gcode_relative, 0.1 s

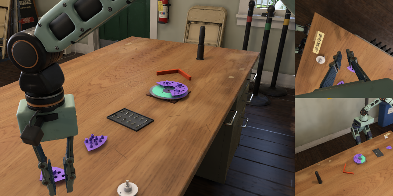R 547 242 108, 0 -1 -100, 73 69 -1, 21. Base. Camera 188 562 509, 41 -81 -42, -89 -45 1

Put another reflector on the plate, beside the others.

G91 G1 X11.5 Y-7.0 Z-2.1 A0.1 B-0.1 C-3.9 S20.9
